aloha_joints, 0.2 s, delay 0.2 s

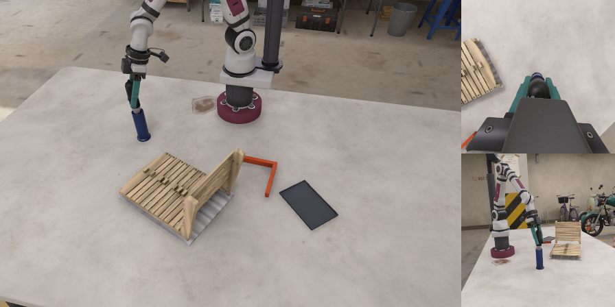R joints 53 12 126 -7 27 -7, 228 -303 160, 19 -25 -95, -80 -60 0, 31. Camera 993 191 765, -69 -16 -70, -22 98 -1
[0.929, 0.208, 2.195, -0.115, 0.471, -0.120, 0.39]

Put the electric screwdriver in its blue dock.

[0.927, 0.222, 2.204, -0.117, 0.447, -0.104, 0.62]
